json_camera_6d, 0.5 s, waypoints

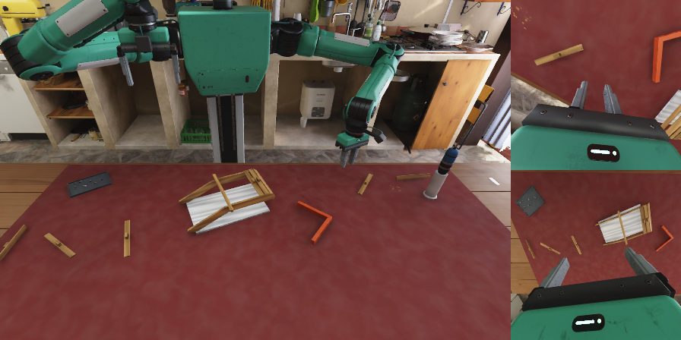R -270 -242 718, -1 80 60, 98 -11 17, 110. L 338 -29 992, -1 80 60, -89 27 -38, 32. Base. Camera 700, 1 -80 -60
{"right": {"position": [-0.270, -0.242, 0.718], "rotation": [-0.201, -0.591, 0.781, 0.979, -0.113, 0.167], "gripper": 0.110}, "left": {"position": [0.338, -0.029, 0.992], "rotation": [0.464, 0.531, -0.709, -0.886, 0.270, -0.377], "gripper": 0.032}, "base": [0.000, 0.000, 0.000]}

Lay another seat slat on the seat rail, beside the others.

{"right": {"position": [-0.270, -0.242, 0.718], "rotation": [-0.201, -0.590, 0.782, 0.979, -0.113, 0.167], "gripper": 0.110}, "left": {"position": [0.337, -0.029, 0.993], "rotation": [0.464, 0.531, -0.710, -0.886, 0.270, -0.377], "gripper": 0.032}, "base": [0.002, -0.013, 0.055]}
